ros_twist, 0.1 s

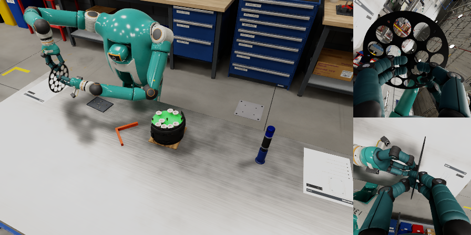R 412 -225 293, 0 0 -100, 35 -94 0, 0, tips 0 -1 143, 12 3 146, -12 1 145. L 422 -232 232, 13 -98 14, 60 19 78, 17, tips 0 18 130, 12 -17 130, -12 -17 130. Base. Camera 1238 871 1007, -68 -31 -67, -41 91 -1

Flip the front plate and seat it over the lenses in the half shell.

right_twist: {linear: {x: 0.000, y: 0.000, z: 0.000}, angular: {x: 0.00, y: 0.00, z: 0.00}}
right_gripper: {position: 0.000}
right_thumb: {thumb_x: 0.000, thumb_y: 0.000, thumb_z: 0.000}
right_index: {index_x: 0.000, index_y: 0.000, index_z: 0.000}
right_middle: {middle_x: 0.000, middle_y: 0.000, middle_z: 0.000}
left_twist: {linear: {x: 0.004, y: -0.024, z: 0.008}, angular: {x: 0.06, y: -0.02, z: 0.00}}
left_gripper: {position: 0.016}
left_thumb: {thumb_x: 0.000, thumb_y: 0.000, thumb_z: 0.000}
left_index: {index_x: 0.000, index_y: 0.000, index_z: 0.000}
left_middle: {middle_x: 0.000, middle_y: 0.000, middle_z: 0.000}
cmd_vel: {linear: {x: 0.000, y: 0.000}, angular: {z: 0.00}}
